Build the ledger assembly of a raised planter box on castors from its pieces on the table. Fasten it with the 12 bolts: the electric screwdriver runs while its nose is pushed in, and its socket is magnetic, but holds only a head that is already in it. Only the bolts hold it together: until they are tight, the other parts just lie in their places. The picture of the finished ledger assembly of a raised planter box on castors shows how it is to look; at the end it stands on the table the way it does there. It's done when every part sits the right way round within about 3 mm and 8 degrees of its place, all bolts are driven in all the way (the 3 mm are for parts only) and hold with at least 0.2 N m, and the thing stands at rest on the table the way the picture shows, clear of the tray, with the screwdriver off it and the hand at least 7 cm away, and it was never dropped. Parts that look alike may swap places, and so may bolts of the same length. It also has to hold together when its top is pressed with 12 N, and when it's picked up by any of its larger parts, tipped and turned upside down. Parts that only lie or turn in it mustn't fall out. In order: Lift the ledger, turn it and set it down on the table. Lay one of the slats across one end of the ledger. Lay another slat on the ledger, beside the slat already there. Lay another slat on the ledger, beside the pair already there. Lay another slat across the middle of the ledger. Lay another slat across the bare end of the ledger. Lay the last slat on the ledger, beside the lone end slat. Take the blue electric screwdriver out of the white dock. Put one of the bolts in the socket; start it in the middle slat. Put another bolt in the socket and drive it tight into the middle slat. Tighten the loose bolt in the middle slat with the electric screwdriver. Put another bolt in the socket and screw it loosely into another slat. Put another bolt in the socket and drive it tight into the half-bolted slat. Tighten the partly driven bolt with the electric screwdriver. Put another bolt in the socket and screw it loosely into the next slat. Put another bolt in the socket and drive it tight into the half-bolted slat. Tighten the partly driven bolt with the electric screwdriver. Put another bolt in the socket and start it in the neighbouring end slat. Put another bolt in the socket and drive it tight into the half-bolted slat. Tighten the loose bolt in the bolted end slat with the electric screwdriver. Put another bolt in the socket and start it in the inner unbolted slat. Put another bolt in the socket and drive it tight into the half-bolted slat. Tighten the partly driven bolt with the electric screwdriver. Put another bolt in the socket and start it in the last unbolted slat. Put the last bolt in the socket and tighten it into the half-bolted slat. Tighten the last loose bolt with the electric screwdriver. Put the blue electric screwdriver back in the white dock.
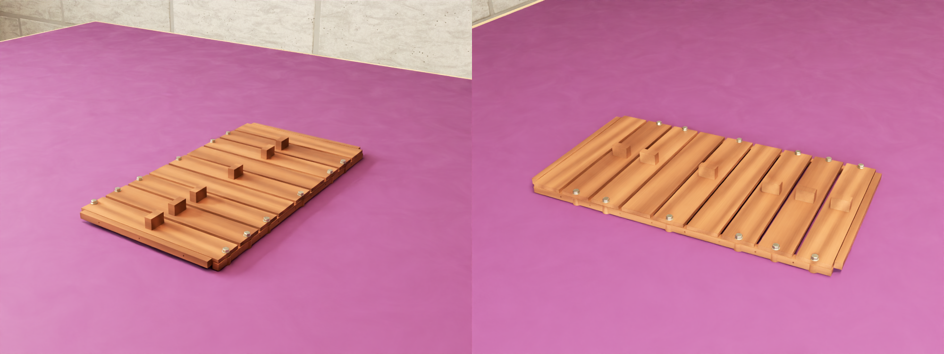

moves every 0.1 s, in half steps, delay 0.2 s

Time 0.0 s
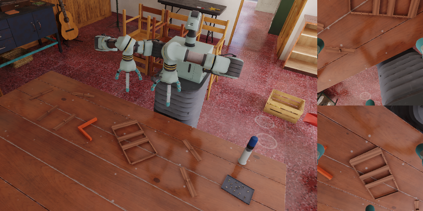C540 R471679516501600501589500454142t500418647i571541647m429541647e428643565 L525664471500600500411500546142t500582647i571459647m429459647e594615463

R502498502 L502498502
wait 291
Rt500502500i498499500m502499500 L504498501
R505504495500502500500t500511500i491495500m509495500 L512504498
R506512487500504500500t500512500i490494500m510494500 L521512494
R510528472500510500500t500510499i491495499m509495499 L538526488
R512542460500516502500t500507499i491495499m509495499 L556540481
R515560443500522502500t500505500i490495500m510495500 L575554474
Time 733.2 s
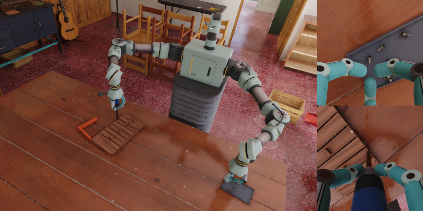C540 R453720504500600503521498598021t500481645i515508646m482508646e451651573 L615743399499600500583500444014t500515633i513493632m487493632e668676446

Rt498522488
R500506502t498522488
R500506502t498522488
Rt498522488
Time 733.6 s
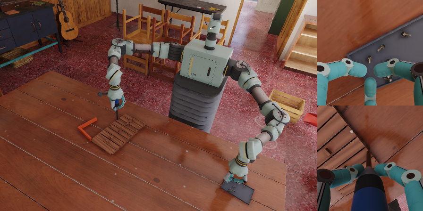C540 R453720504500600503521498598021t500481645i515508646m482508646e451651573 L615743399499600500583500444014t500515633i513493632m487493632e668676446

Rt498522488m527481479
R501506504t498522488
Rt498522488
Rt498522488
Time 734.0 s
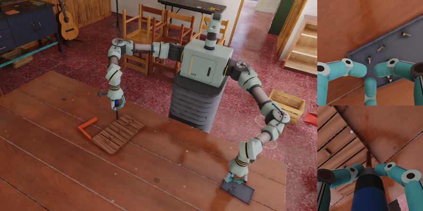C540 R453720504500600503521497598021t500481645i515508646m482508646e451651573 L616743399499600500583500444014t500515633i513493632m487493632e668676446

Rt498522488m528481479
Rt498522488
R501506504t498522488
Rt498522488
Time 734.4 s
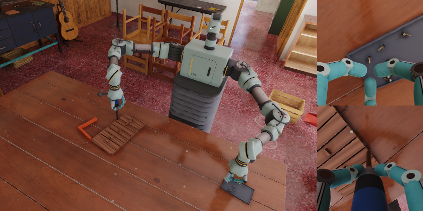C540 R453720504500600503521498598021t500481645i515508646m482508646e451651573 L616743399499600500583500444014t500515633i513493632m487493632e668676446

Rt498522488
Rt498522488
Rt498522488i479491488m527478478
Rt498521489i477493488
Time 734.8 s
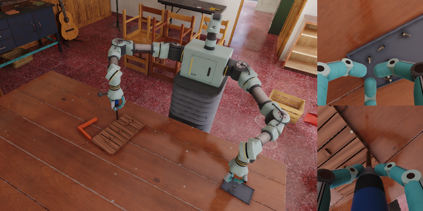C540 R453720504500600503521498598021t500481646i516506646m483510646e451651573 L616743399499600500583500444014t500515633i513493632m487493632e668676446

Rt498522488m523478480
R498504502t498522488i478492488
R500500502t498522488i478493488
R501498504t498522488m523478480
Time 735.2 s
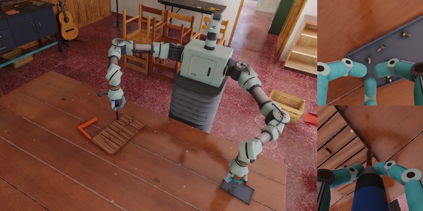C540 R453720504500600502521498598021t500481646i517506646m484510646e451651573 L616743399499600500583500444014t500515633i513493632m487493632e668676446

R499494504t498522488
R499496504t498522488m523477480
Rt498522488i478493488
Rt498522488
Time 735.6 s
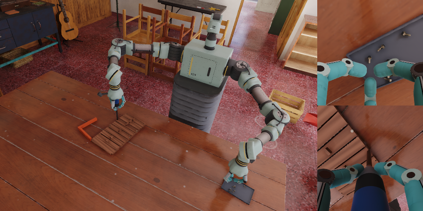C540 R453720504500600502521498598021t500481646i517506646m484510646e451651573 L615743399499600500583500444014t500515633i513493632m487493632e668676446

Rt498522488i478493488
Rt498522488i478494488
Rt498522488m523477480
Rt498522488
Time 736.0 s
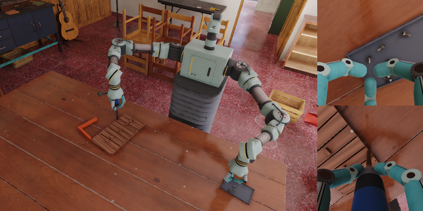C540 R453719504500600503521497598021t500481646i516507646m483509646e451651573 L615743399499600500583500444014t500515633i513493632m487493632e668676446

Rt498522488
Rt498522488
Rt498522488
Rt498522488i479494489
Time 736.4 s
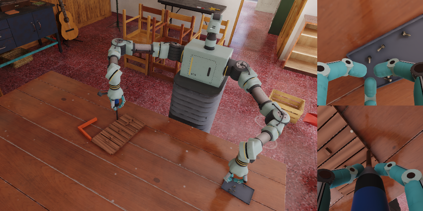C540 R453719504500600502521498598021t500481646i516507646m483509646e451651573 L615743399499600500583500444014t500515633i513493632m487493632e668676446

Rt498522488
Rt498522488
Rt498522488
Rt498522488m523477480
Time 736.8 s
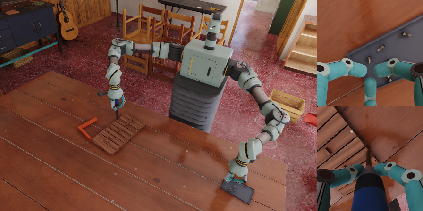C540 R453719504500600502521498598021t500481646i516507646m483509646e451651573 L615743399499600500583500444014t500515633i513493632m487493632e668676446

Rt498522488
Rt498522488
Rt498522488
Rt498522488
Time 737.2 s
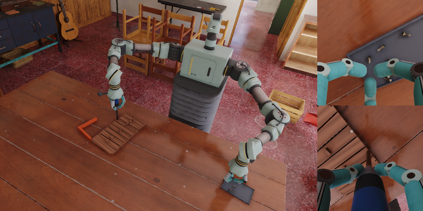C540 R453719504500600502521498598021t500481646i516508646m482508646e451651573 L615743399499600500583500444014t500515633i513493632m487493632e668676446

Rt498522488
Rt498522488
Rt498522488i479494489
Rt498522488
